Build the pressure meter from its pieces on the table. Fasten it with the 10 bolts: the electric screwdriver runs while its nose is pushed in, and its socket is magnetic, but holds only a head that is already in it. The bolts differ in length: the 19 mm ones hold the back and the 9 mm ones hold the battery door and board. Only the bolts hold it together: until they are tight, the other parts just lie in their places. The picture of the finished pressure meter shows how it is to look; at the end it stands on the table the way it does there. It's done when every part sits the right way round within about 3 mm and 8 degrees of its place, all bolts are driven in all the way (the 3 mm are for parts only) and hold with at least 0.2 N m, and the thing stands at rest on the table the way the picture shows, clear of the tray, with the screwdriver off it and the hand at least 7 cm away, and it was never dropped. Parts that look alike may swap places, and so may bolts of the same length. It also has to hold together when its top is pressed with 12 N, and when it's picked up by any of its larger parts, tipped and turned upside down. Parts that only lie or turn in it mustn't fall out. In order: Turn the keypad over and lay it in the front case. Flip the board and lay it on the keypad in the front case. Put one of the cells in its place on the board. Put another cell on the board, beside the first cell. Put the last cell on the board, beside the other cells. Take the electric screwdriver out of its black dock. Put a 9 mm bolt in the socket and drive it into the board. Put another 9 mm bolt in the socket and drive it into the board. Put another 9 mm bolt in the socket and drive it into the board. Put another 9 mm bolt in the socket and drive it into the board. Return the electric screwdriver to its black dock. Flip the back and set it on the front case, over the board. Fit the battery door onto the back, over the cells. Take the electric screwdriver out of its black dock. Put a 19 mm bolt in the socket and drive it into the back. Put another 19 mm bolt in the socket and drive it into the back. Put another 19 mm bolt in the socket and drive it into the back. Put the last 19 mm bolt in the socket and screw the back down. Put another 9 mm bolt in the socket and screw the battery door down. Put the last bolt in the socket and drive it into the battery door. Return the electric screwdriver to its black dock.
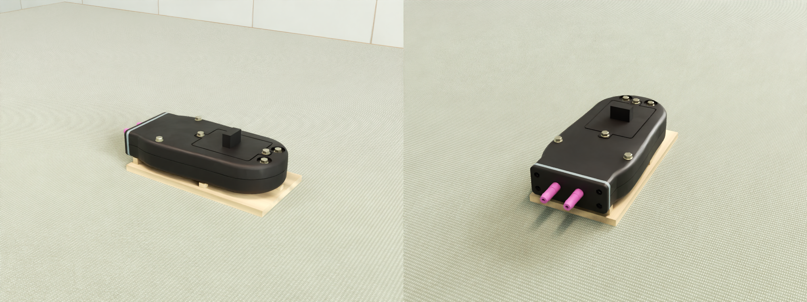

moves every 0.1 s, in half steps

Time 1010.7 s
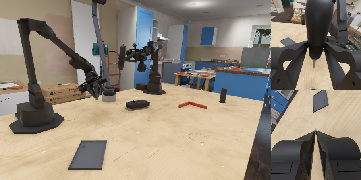C514 R460560432533562429409539491002 L488511456423528443438486577032

R510482595459420532500
R507482598457422527500
R507482601458426525500
R518482602464436519500
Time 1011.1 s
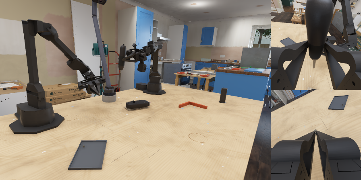C514 R461558446552554434417516447002 L488511456423528443438486577032

R532482602471448515500
R557484597480462510500
R579488588488476505500
R593492568
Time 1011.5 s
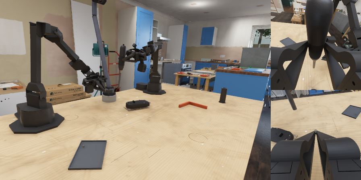C514 R466557458562550440431500428002 L488511456423528443438486577032

R597496545
R590496519502498496500
R577496499
R560498484500500497500
